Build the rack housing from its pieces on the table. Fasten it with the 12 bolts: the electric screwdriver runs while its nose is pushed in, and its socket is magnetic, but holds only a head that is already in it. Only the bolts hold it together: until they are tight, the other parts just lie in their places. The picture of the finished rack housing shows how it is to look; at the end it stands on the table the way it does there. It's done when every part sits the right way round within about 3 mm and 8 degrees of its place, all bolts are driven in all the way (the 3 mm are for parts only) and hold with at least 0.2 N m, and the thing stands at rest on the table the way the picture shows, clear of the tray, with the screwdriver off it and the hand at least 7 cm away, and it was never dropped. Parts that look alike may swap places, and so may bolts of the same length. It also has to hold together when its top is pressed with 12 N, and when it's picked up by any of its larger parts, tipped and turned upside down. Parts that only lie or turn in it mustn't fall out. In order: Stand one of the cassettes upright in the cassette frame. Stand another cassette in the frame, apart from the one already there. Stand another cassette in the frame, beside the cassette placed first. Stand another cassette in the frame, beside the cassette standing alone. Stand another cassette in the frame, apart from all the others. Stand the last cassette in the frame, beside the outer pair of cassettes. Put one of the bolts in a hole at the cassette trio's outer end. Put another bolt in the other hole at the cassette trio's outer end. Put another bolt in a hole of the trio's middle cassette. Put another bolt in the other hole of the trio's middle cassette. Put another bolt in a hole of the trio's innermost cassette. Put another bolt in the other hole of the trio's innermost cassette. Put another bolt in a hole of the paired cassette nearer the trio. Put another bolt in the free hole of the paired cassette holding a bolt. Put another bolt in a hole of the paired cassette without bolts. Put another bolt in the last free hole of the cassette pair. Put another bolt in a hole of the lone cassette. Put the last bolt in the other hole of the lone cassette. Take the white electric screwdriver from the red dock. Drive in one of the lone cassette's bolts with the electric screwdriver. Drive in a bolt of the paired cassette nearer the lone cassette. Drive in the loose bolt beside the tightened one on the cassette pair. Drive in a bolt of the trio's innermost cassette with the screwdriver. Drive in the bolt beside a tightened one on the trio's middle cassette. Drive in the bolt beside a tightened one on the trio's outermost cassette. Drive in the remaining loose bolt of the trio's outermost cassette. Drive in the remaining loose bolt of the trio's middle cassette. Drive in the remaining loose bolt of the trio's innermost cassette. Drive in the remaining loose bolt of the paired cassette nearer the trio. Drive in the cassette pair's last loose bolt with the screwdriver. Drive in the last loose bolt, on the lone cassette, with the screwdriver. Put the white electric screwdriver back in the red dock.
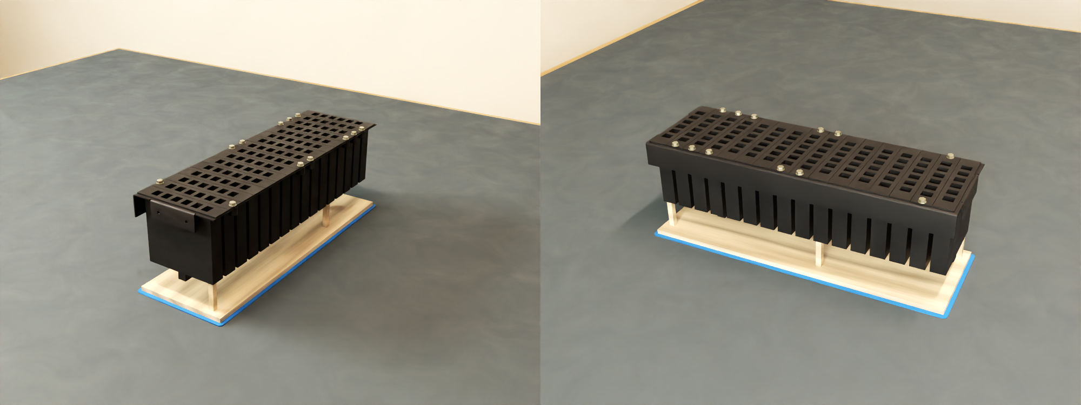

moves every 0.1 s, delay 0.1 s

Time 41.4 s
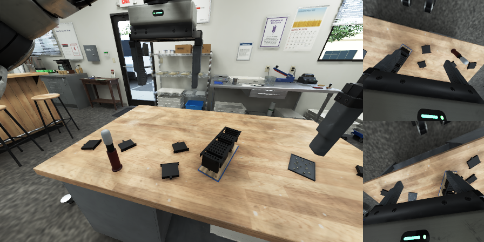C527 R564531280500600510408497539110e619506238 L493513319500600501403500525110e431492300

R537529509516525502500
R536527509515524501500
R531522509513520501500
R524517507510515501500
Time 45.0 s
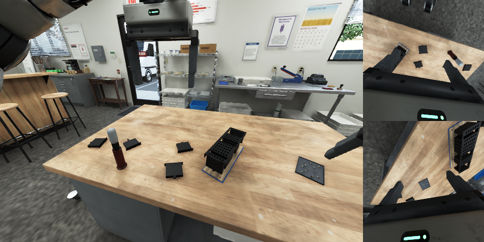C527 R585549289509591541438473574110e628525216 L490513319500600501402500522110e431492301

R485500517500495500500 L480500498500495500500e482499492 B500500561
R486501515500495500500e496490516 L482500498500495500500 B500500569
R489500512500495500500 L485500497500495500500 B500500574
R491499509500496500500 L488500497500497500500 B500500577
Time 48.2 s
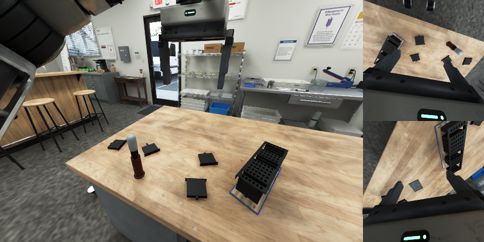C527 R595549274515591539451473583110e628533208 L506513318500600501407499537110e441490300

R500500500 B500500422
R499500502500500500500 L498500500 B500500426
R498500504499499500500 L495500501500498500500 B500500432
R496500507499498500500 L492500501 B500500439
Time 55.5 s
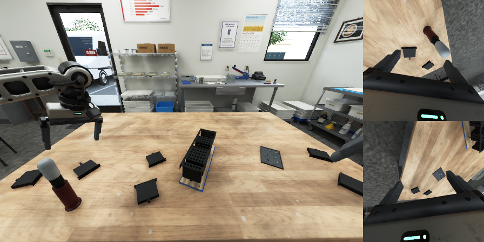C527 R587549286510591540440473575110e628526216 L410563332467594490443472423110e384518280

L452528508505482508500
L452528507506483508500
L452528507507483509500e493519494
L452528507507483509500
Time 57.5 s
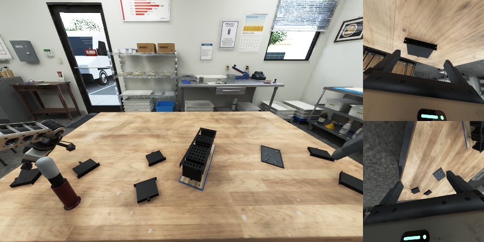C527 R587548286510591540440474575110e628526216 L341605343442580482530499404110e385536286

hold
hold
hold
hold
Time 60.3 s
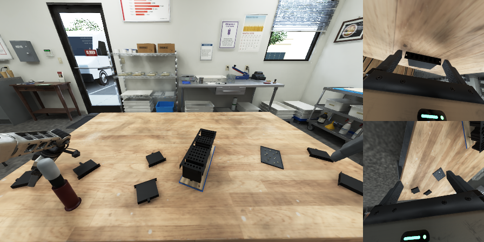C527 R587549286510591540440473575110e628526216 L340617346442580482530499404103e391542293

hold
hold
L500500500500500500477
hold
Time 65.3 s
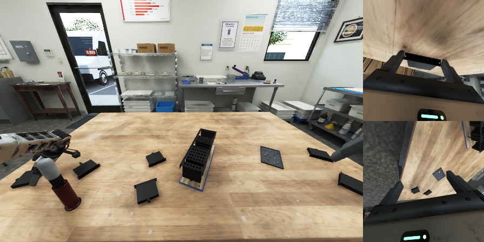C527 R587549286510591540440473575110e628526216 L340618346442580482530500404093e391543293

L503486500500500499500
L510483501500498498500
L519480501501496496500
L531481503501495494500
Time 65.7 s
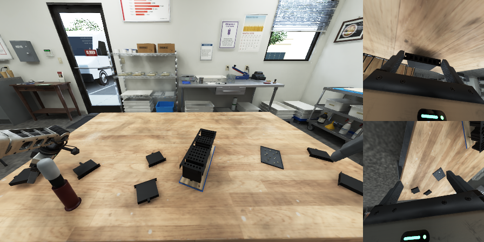C527 R587549286511591540440473575110e628526216 L342612346444581481530499405093e390540292

L540484504502493492500
L549487506502492490500
L554488506502491489500
L557488506502491489500
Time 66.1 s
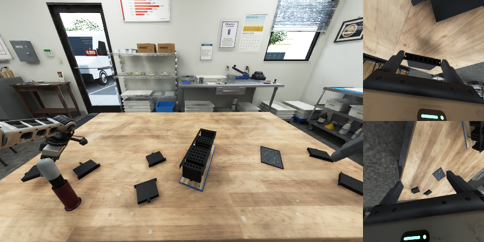C527 R587549286511591540440474575110e628526216 L358605348455587479539498408093e388536290

L558488507503490488500
L558488508504490488500
L557488508504490488500
L557488509504490489500
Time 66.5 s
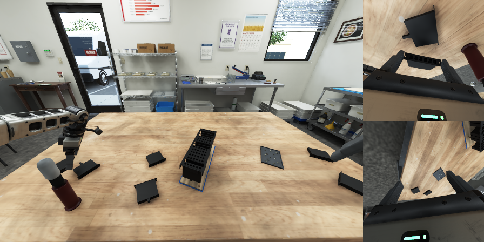C527 R587549286511591540440474575110e628526216 L382600351473594478551495414093e390533292

L557488509504490489500
L557487508505491489500
L557486507506491489500
L558487508506490489500
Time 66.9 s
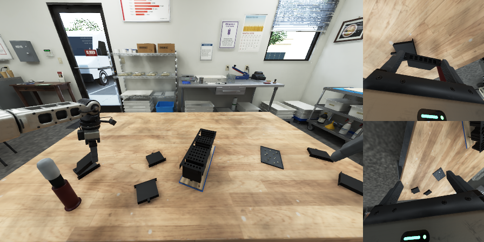C527 R587549286510591540440474575110e628526216 L406595354492598482562491422093e392532294

L558488508506490489500
L557489508506491489500
L558488510506491490500e509494509
Re500500500 L558487511507490490500
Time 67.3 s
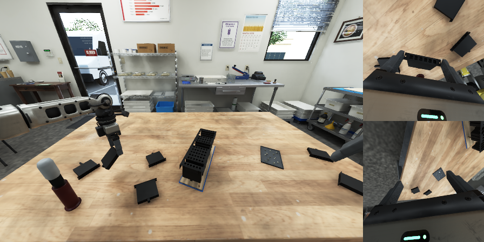C527 R587549286511591540440473575110e628526216 L430590358509599491570488430093e394531296

L558486511507490490500e512494510
L557486510507491491500
L557484511508491491500
L556488510508491491500
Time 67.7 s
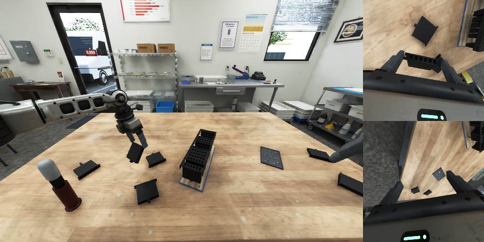C527 R587550286511591541440473575110e628526216 L455585362523597503578484439093e400530301

L555486510509490491500
L555485510509490491500e518493511
L555485510509491491500
L554485511509491492500
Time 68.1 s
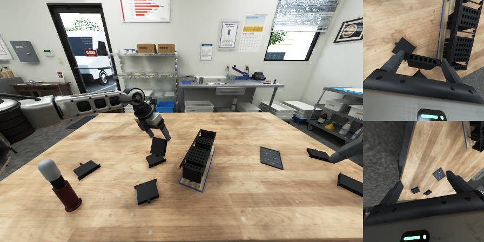C527 R587550286511591540440474575110e628526216 L479579366534592519583480449093e407528306

L554484512510490493500
L553484512510490493500
L552485511509491493500e533491511
L545489509508492494500
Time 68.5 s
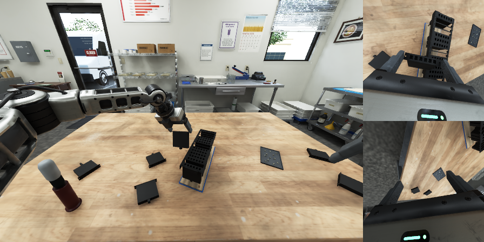C527 R587550286511591540440474575110e628526216 L502573371539584537588477458093e419525312

L537493507508493495500
L527498505506495496500
L518500503504497497500
L509502502502498499500
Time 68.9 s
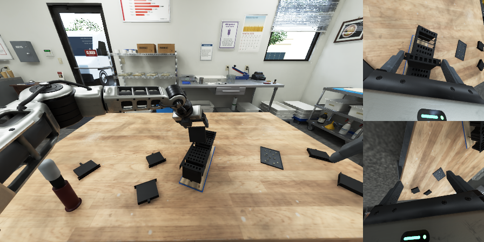C527 R587550286511591540440473575110e628526216 L518569374541577549590475464093e431523315

L503503500
hold
L499501499
hold
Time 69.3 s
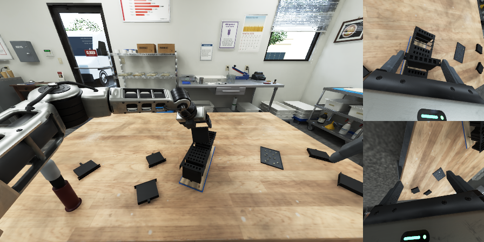C527 R587550286510591540440473575110e628526216 L521570375541575551590475465093e433524316

hold
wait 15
L501501499
L501503497
L501505496
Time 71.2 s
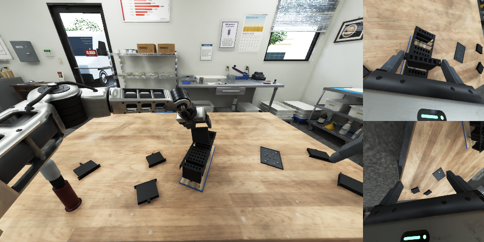C527 R587550286510591540440473575110e628526216 L521571374541575551590475465093e433524316

L500505498
L500504499
L501503498
L501503498
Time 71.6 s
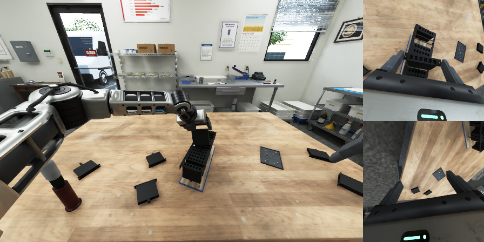C527 R587550286510591540440473575110e628526216 L521573373541575551590475465093e433524316

hold
L500502500
hold
L500501501
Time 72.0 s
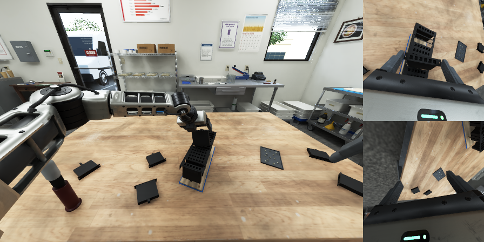C527 R587550286510591540440473575110e628526216 L521574373541575551590475465093e433525316

L500501502
L499502501502500500500
L499502498505500500500
L499502496507500500500e497496498
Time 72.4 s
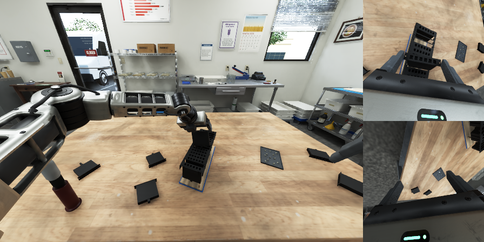C527 R587550286510591540440473575110e628526216 L521574373541575552590475465093e433525316

L500501494509500502500
L501502493510500504500
L501503493511500505500
L502503494510500505500
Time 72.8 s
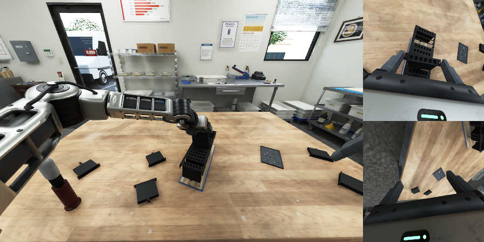C527 R587549286510591540440473575110e628526216 L521574371539569561591482462093e432523315

L502503495508500505500
L502504496506500504500
L502505497505500504500
hold
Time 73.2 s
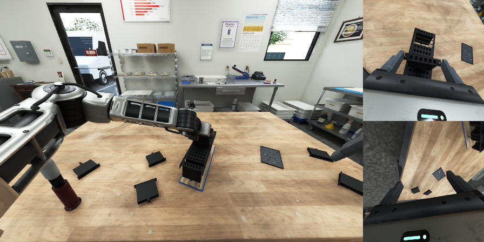C527 R587549286510591540440473575110e628526216 L522575368536563569591492460093e434523316

hold
hold
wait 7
L500501500
L500502499501500501500
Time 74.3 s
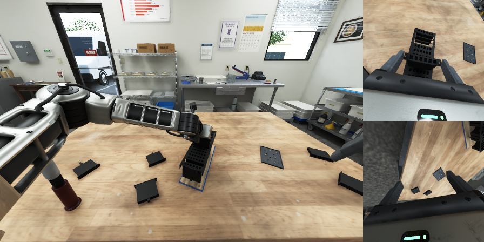C527 R587549286510591540440473575110e628526216 L523576368534562570591495460093e436524316

L500504499501500502500
L501505499
L501507499501500503500
L501507499501500503500
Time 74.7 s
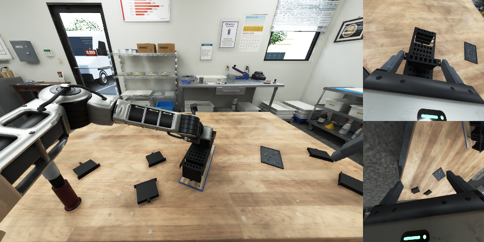C527 R587549286510591540440473575110e628526216 L523577368533562571592496460093e436524316

L501508499
L501509499500500501500
L501510499
L501511500
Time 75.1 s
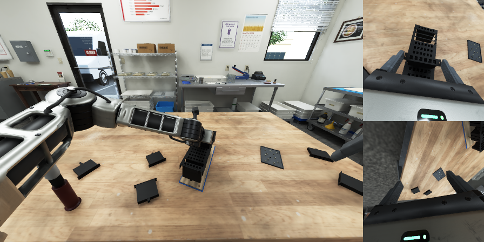C527 R587549286510591540440473575110e628526216 L524581368531562572592500460093e438526317

L500510500
L500510499
L500509499
L500508500e502502501
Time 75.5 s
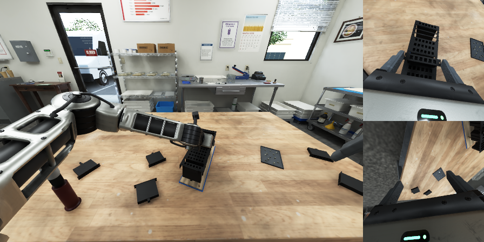C527 R587549286510591540440473575110e628526216 L524585367531562572592500460093e439529317

L500507500
L500507500
L500507500
L500504500
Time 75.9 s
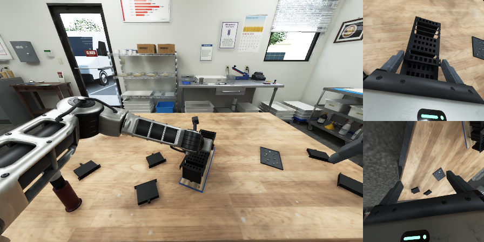C527 R587550286511591540440474575110e628526216 L524590367531562572592500460093e440532318

L500503500
L500502500500500500514
L500501500500500500510
hold
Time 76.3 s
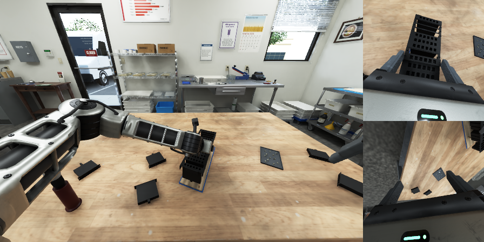C527 R587550286510591540440473575110e628526216 L524592368531562572592500460098e440533318

hold
hold
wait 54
L501497499
L500494498500500500505
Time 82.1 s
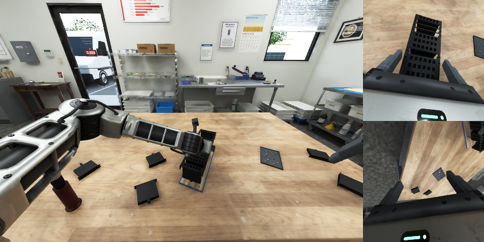C527 R587550286510591540440473575110e628526216 L524592367531562572592500460103e440533318

L498490497498499501500
L494488496496498502500
L490486495492496503500
L484486493486493504500
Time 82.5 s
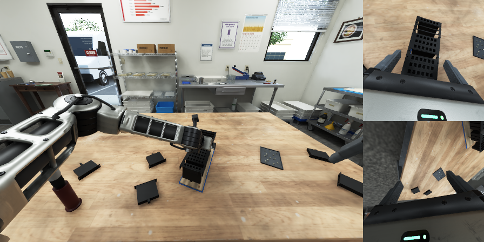C527 R587550286510591540440473575110e628526216 L522587366529566570592500462108e439530318

L477487489480490506500e495478495
L469491485475488507500
L461495482472487507500
L456498480469486506500
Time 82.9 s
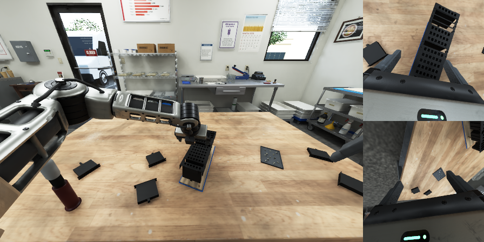C527 R587549286510591540440473575110e628526216 L511582361513586549597498477108e436521316

L452502479468485505500
L450504478468485503500
L449509477468486501500
L449514477469486500500
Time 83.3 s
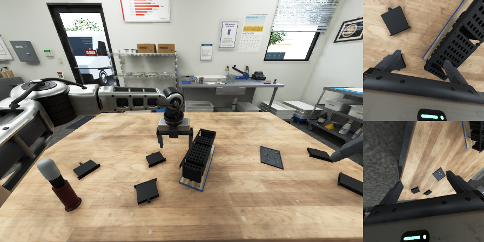C527 R587549286510591540440473575110e628526216 L491583352502600508600498498108e428522314

L452519478469486499500
L457523478469485497500
L463527479470485495500
L468529482471487494500
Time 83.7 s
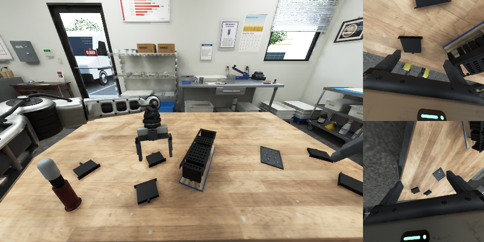C527 R587549286510591540440473575110e628526216 L472591342509593464598498520108e417530312

L475529486475489494500
L482526490480490495500
L489522493486493496500
L494517496491496497500
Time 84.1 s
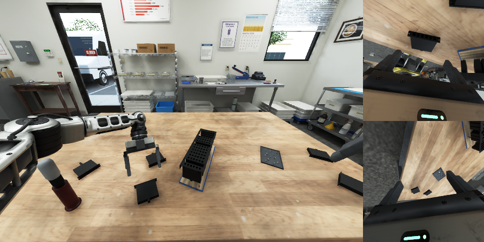C527 R587549286510591540440473575110e628526216 L462602336524575438593500536108e414541310

L498510498496498499500
L500505500
L500502500500500500500
hold
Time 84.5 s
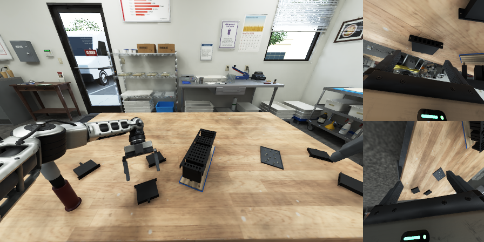C527 R587549286510591540440473575110e628526216 L461606336528570435592500539108e415545311

hold
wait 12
L500502501
L500503501
L500506501
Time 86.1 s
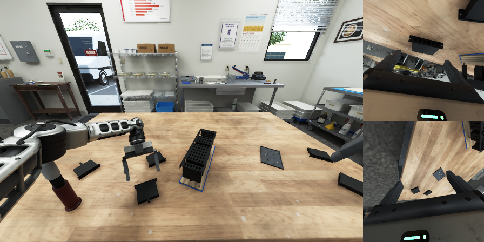C527 R587549286510591540440473575110e628526216 L461606336528570435592500539108e415546311

L500508500
L500510500
L500511500500500500497
L500510500500500500507
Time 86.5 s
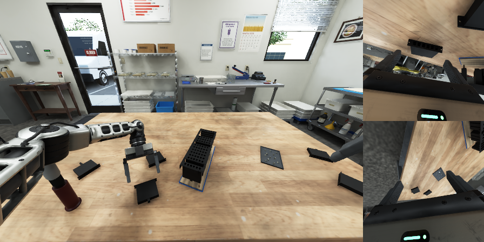C527 R587549286510591540440473575110e628526216 L461610336528570434592500539108e416547311

L500509501
L500508501
L500508500
L500507499
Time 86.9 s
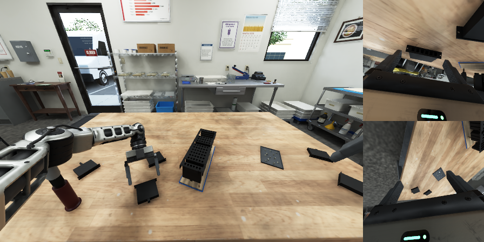C527 R587549286510591540440473575110e628526216 L461614336528570434592500539105e417549311

L500507500500500500497
L500506500
L500505500
L500504500
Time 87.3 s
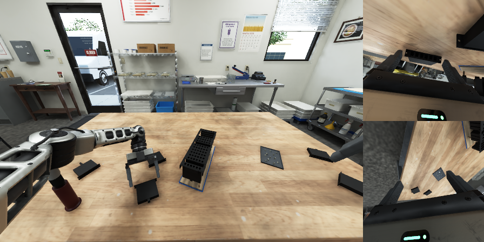C527 R587549286510591540440473575110e628526216 L461617336528570434592500539102e418551311

L500503500
hold
hold
L500500500500500500478
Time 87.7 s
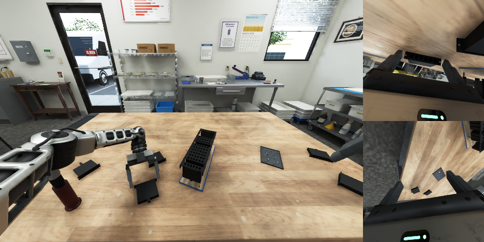C527 R587549286510591540440473575110e628526216 L461618336528570434592500539102e419551311

hold
hold
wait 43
L500498500
L500495500
